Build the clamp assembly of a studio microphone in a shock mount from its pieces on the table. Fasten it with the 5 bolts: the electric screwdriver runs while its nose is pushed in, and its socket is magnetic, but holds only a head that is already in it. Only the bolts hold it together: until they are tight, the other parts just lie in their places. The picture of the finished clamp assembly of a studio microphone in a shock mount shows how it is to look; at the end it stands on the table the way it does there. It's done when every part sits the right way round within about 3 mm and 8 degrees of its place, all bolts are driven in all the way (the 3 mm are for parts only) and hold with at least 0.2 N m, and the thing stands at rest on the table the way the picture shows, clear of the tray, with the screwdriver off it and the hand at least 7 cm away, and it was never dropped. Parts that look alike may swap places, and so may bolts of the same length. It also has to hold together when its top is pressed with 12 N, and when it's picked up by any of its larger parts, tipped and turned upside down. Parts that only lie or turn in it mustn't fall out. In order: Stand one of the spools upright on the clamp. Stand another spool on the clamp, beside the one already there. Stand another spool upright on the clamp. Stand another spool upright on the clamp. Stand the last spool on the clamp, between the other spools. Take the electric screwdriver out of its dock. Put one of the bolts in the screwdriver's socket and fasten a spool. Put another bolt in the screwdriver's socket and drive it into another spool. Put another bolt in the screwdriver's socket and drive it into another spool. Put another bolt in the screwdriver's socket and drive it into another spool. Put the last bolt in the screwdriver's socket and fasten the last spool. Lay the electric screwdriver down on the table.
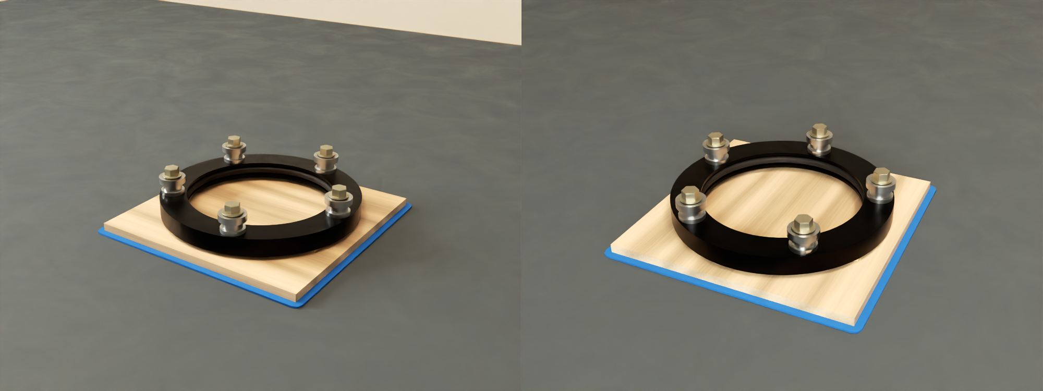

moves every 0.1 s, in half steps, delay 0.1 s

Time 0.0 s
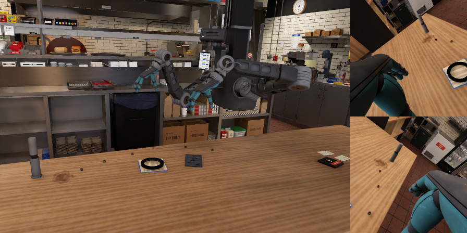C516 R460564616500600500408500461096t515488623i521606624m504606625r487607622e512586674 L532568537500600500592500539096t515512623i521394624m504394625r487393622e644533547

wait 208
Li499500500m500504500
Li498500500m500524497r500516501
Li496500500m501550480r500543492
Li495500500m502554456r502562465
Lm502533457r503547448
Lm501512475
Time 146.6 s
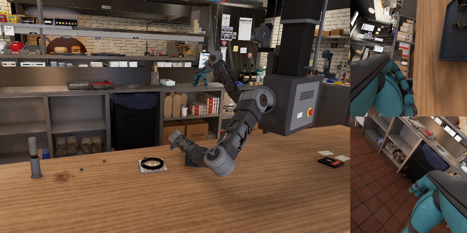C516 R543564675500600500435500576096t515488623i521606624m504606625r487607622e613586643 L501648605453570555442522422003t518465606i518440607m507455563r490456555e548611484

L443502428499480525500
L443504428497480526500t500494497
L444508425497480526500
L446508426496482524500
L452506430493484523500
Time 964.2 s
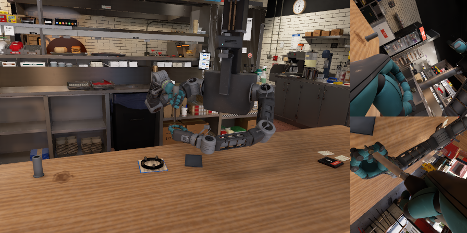C516 R503572557501527404591539512000t537565602i520536571m506537570r491533565e466597669 L501605575461481590592500540000t518460606i519446607m507455563r490457556e624609579

R500538500e486544494 L499538498e508556476
R500524500e485532492 L499526498e508544476
R499510498e488516493 L497512499e507528479
Le505514482
Re494502496
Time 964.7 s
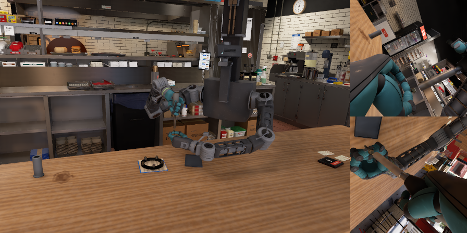C516 R503580557501527404591539512000t537565602i520536571m506537570r491533565e465607667 L501613575461481590592500540000t518460606i519446607m507455563r490457556e624620577

R500498500
hold
hold
Li504518485
R498500501
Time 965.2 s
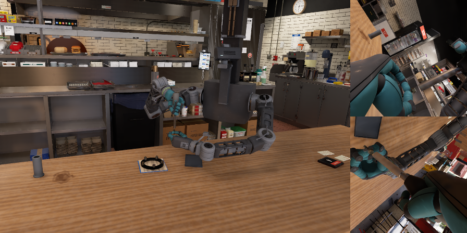C516 R503580557501527404591539512000t537565602i520536571m506537570r491533565e465607668 L501613575461481590592500540000t518460606i519446607m507455563r490457556e624620576

R497502504 L500500500502500499500
R495504504 L499500503e498508505
R495502504 L499500503
R497500504t498507495 L499500503
hold
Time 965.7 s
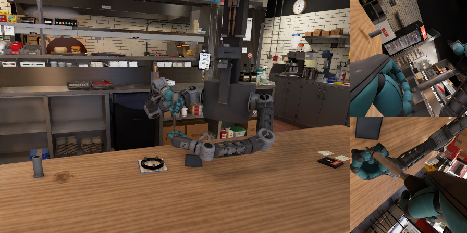C516 R502580558501527404591539512000t537565602i520536571m506537570r491533565e464607669 L501613575461480590592499540000t518460606i519446607m507455563r490457556e624621577

R500500500 Le497506504
Rm500506481
hold
hold
hold
Rt497507497
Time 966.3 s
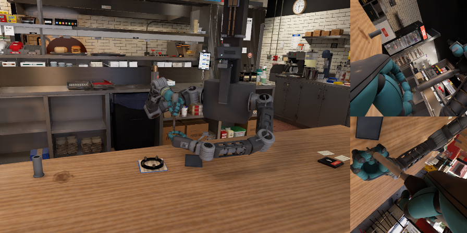C516 R502581558501527404591539512000t538566601i520536571m505537569r491533565e464607669 L501613575461480590592500540000t518460606i519446607m507455563r490457556e624622578

Rm501506481
Ri501509483
hold
hold
hold
hold
hold
Rt496508495
hold
Rm502506481
hold
hold
hold
hold
hold
hold
hold
hold
Rm501506481
hold
hold
Ri502509484
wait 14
R502500499502496499500
R504500500502492499500
R506498499500486500500
R507498501500480500500 Lt501485492
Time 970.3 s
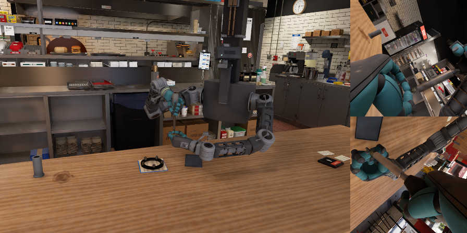C516 R503581558504528404591539515000t537565602i520536571m506537570r491533565e464607668 L501613575461480590592500540000t518460606i519446607m507455563r490457556e624622578

R507498501502478499500
R507500501502478499500
R508500503501478502500
R510500502501478502500
R510500502502478499500
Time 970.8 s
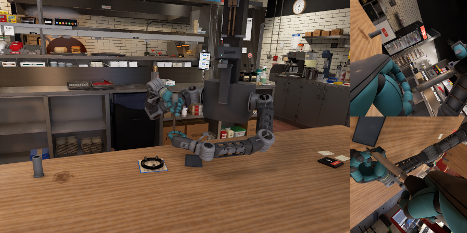C516 R506581559523527407586539533000t537565602i520536571m506537570r491533565e467607665 L501613575461480590592500540000t518460606i519446607m507455563r490457556e624622578

R507500501502478499500
R507500501501478502500t497507495
R507500501501480502500m500506481
R507500501502486499500
R503498501502492499500
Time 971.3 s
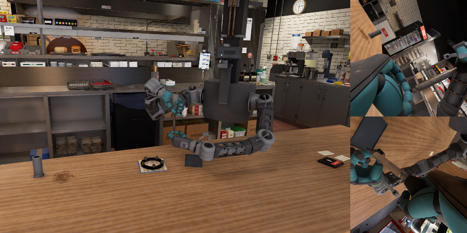C516 R509581559542528414578539550000t537565601i520536571m505537570r491533565e470606659 L501613575461480590592500540000t518460606i519446607m507455563r490457556e624622578

R501498502501496502500i501509483
R500498500m501506481
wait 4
Rt498507497
Li504518484
hold
hold
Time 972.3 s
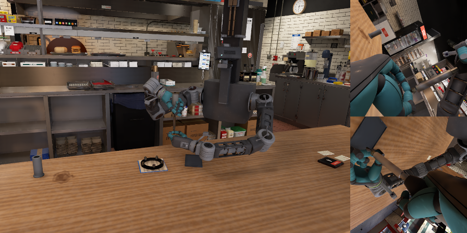C516 R510581560545528415576539553000t538565602i520536571m506537570r491533565e470606658 L501613575461480590592500540000t518460606i519446607m507455563r490457556e624622578

Rm502506481
Ri502509483
Rt497508495
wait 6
Rt496508495m501506481
hold
hold
hold
hold
R499500498
hold
R499500498
R502502499
hold
R500502500
hold
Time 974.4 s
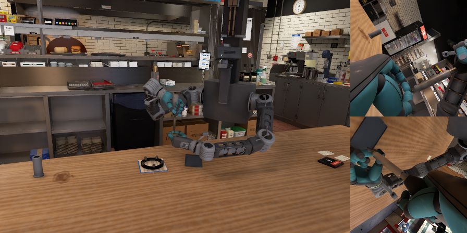C516 R510582559545528415576539553000t537565602i520536571m506537570r491533565e470606658 L501613575461480590592500540000t518460606i519446607m507455563r490457556e624622578

R499502498
hold
R500498500
Rt497508495
R500498500
hold
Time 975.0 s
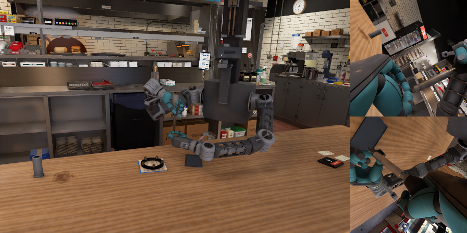C516 R510582559545528415576538553000t537565602i520536571m506537570r491533565e470606658 L501613575461480590592500540000t518460606i519446607m507455563r490457556e624622578

Rm500506481
hold
Ri501510484
hold
hold
Rm501506481
hold
hold
hold
Rr501509481
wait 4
Rt497507496m502506481
hold
hold
Ri502509484
hold
hold
hold
Rr500509481
Rm501506481
hold
hold
R500498500500498500500
R503498501500496500500
R503498501500492500500
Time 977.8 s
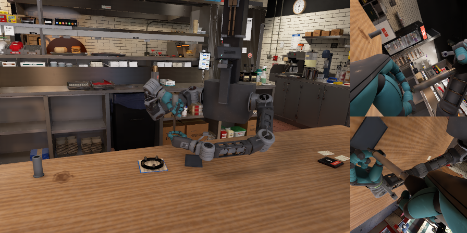C516 R510582559546528416575538554000t537565602i520536571m506537570r491533565e470606658 L501613575461480590592500540000t518460606i519446607m507455563r490457556e624622578

R503498501500490500500
R503500501500490500500t497508496
R504500503500490500500
R503500501
R499500498m500506481 Lt502486492
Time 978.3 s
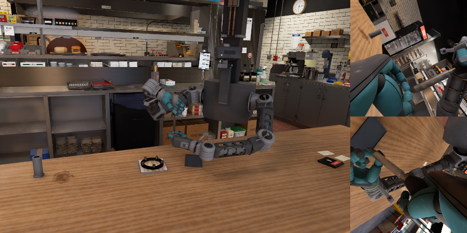C516 R511582560553527420570538560000t537565603i520536571m506537570r491533565e472605656 L501613575461480590592500540000t518460606i519446607m507455563r490457556e624622578

R496500497501506502500
R496500497500510500500
R496500497500512500500
R495498498500512500500t496508494
R494498496500512500500
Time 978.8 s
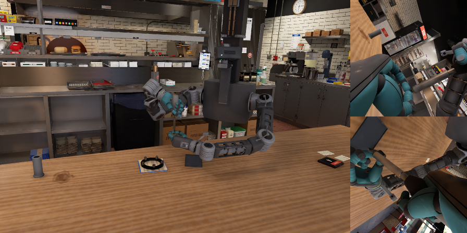C516 R510582559547528416574538555000t537565603i520536571m505537569r491533565e471606657 L501613575461480590592500540000t519460606i519446607m507455563r490457556e624622578

R496498497500512500500m501506481
R496498497501512502500
R496498497501512502500
R497500499500508500500
R498500501500504500500
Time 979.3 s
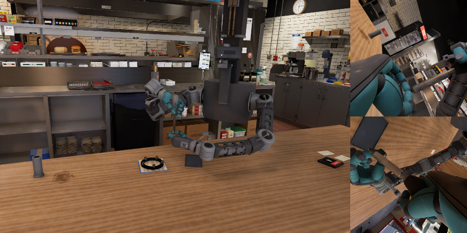C516 R509582559538528412580539546000t537566601i520536571m505537570r491533565e470607660 L501613575461480590592500540000t519460606i519446607m507455563r490457556e624622578

R500500500500498500500t497507496
R503500501500492500500
R503500501501490502500i501509483
R504498503501488502500
R503500501502490499500
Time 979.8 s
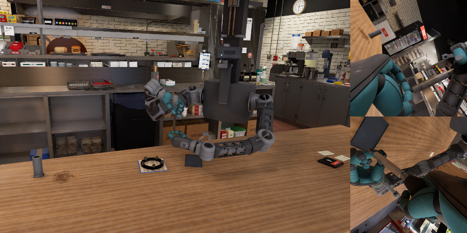C516 R509583559542527413577539550000t537566601i520536571m505537569r491533565e470608660 L501613575461480590592500540000t519460606i519446607m507455563r490457556e624622578

R502502499
R502502499501498502500m502506481
R502502499
hold
R500502500
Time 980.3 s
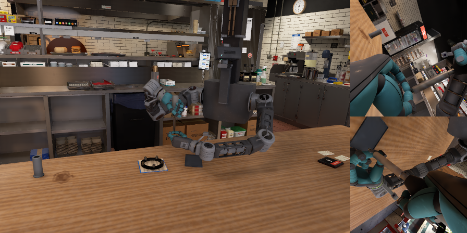C516 R510583559545528415576539553000t537566601i520536571m506537570r491533565e471607658 L501613575461480590592500540000t518460606i519446607m507455563r490457556e624622578

hold
hold
hold
hold
Rm501506481
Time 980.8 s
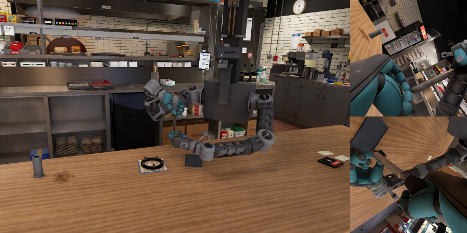C516 R510583559545528415576539553000t537566601i520536571m506537570r491533565e471607658 L501613575461480590592500540000t518460606i519446607m507455563r490457556e624622578

hold
hold
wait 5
Rr499509481
hold
hold
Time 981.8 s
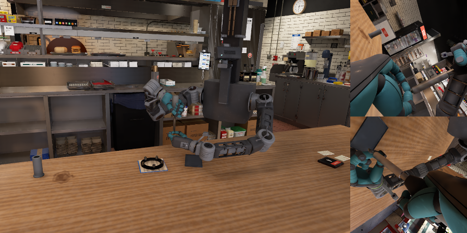C516 R510583559545528415576538553000t537566601i520536571m505537570r491533565e471607658 L501613575461480590592500540000t518460606i519446607m507455563r490457556e624622578

hold
Lt501492496i502511492
Ri502509484 Lt500499500i500501500
Lt500502500i500498500
Lt500504500i499496500
Lt500507500i499493500m500501502r500501502
Lt500507501i499493500m500501506r500501505
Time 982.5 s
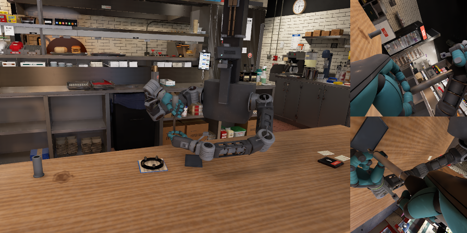C516 R510584559545528415576539553000t537566601i520536571m505537570r491533565e471607659 L501612575461480590592500540000t518463606i519443607m507455563r490457556e624622578

Rr500509481 Lt500504500i499496500m500500507r500503506
Lm500500506r500502506
Lm500500506r500501505
Lm500501504
L501502497m499500502r500500502
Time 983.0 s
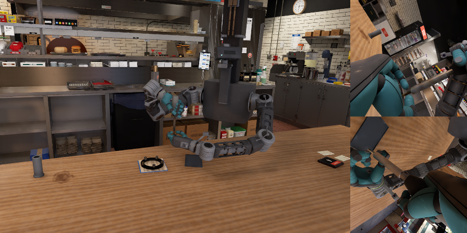C516 R510583559545527415576539553000t537566601i520536571m505537570r491533565e471608659 L501613575461480590592500540005t518468606i518438607m507456572r490460564e624622578

Lm499500501
L503504492m500500501r500500501e500508504
L506506484499500498500
R496502497 L507510479496498495500e501504502
R492506493503504501500 L507512474488494495500
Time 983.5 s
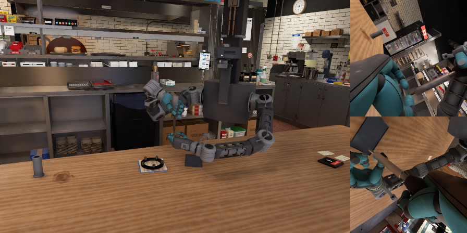C516 R510583559545527415576539553000t537566601i520536571m505537570r491533565e471608659 L502614573461481590592499540005t518468606i518438607m506457574r490460566e624623578

R482518486503508501500 L507520474484492490500e513500498
R471530476501514502500t498507496 L507524477479490484500e518498496
R458540469500518500500 L504528480475488481500
R449548465500522500500 L502528481472486480500
R444554458501526502500 L500528478471486481500
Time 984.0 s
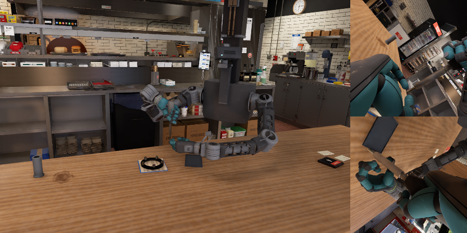C516 R500593552533528410582538542000t538565601i520536571m505537570r491533565e470610660 L503622566450507586586495550005t518468606i518438607m507457574r490460566e629620576

R444556454501526502500e499510507 L498528479471486481500
R446558453501526502500 L498530479472486480500
R445560456501526502500 L500530478472486480500
R449556458501524502500t496508496 L501528479472486480500
R455550462501522502500 L501528479472486480500
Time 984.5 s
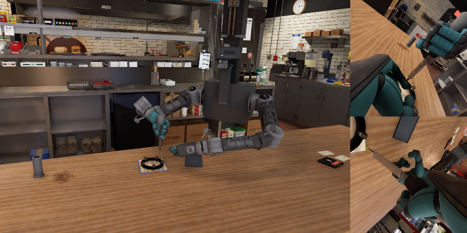C516 R486608541513528405589539523000t538565601i520536571m505537570r491533565e471613661 L503630560444535575579495561005t518468606i518438607m507457574r490460566e633613572

R465538468500518500500 L498528479472488480500
R473524477502514499500 L498528479472488480500
R482512486503508501500t497508495 L498528481472486480500
L499526485475488481500
L501522488480490485500
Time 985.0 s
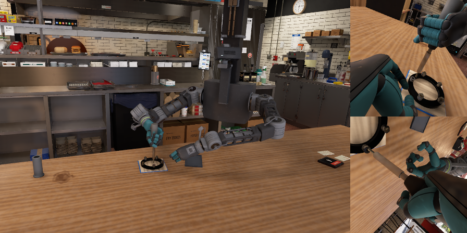C516 R478615534501528404591540513000t537565602i520536571m505537570r491533565e473615659 L503639554445562556570498571005t518468606i518438607m507457574r490460566e634600568

L501516493487494491500
L500508496493496495500e491472500
R500500500 L499504498496498497500
hold
Ri501509483
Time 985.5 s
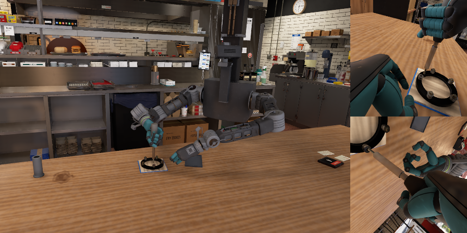C516 R478615534501528404591540512000t537565602i520536571m505537570r491533565e474613659 L503643552447571547567500574005t518468606i518438607m507457574r490460566e632591567

L500498500
hold
hold
hold
hold
hold
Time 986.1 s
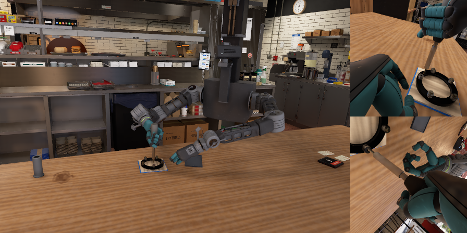C516 R478615534501528404591540513000t537565602i520536571m505537570r491533565e474613659 L503643552447571547567500574005t518468606i518438607m507457574r490460566e631591567

hold
hold
hold
hold
hold
hold
hold
Rt496508495
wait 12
Ri502509484
hold
hold
Rm500506481
hold
hold
Rm501506481
hold
Rt497507496
hold
hold
hold
hold
hold
hold
hold
Rm502506481
hold
hold
hold
hold
hold
hold
hold
hold
hold
Rm501506481
hold
hold
hold
hold
Ri501509483
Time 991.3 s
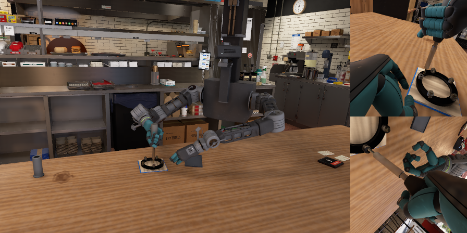C516 R478615534501528404591540513000t537565602i520536571m506537570r491533565e474613659 L503643552447571547567500574005t518468606i518438607m507457574r490460566e631591567

hold
R502498499
R503500496
R505502493
R505502491
R505500493
R503500496t498508495
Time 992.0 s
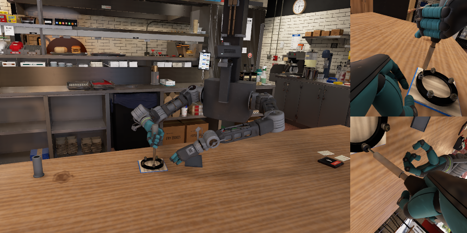C516 R479616533501528404591540513000t537565602i520536571m505537570r491533565e474613658 L503643552447571547567500574005t518468606i518438607m507457574r490460566e631591567

hold
hold
R500502500
hold
R501502502
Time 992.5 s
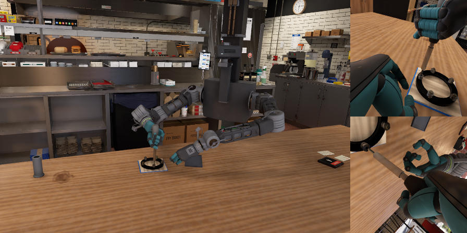C516 R479617533501528404591540513000t538565601i520536571m505537570r491533565e475613658 L503643552447571547567500574005t518468606i518438607m507457574r490460566e631591567

R501502502t497508496
R498504501
R498502501
R500504500
R499506498t496508495
